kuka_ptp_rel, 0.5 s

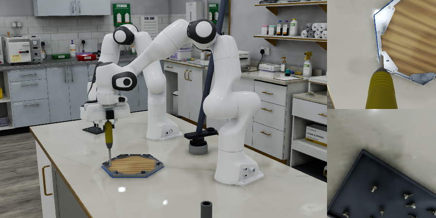R joints -29 17 -13 152 19 12 69, 346 -654 45, 0 0 -100, 79 -62 0, 10. L joints -80 -18 113 125 23 50 -77, 509 45 230, 0 -1 -100, -100 10 0, 34. Camera 1062 1658 707, -45 -86 -23, -89 46 -2

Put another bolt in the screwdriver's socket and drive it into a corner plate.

R: PTP_REL {A1 -0.44, A2 0.60, A3 0.55, A4 -0.18, A5 0.51, A6 -0.43, A7 -0.39}
L: PTP_REL {A1 -0.81, A2 -0.57, A3 0.67, A4 0.23, A5 0.78, A6 -0.51, A7 -0.75}
L: GRIP(27.1)
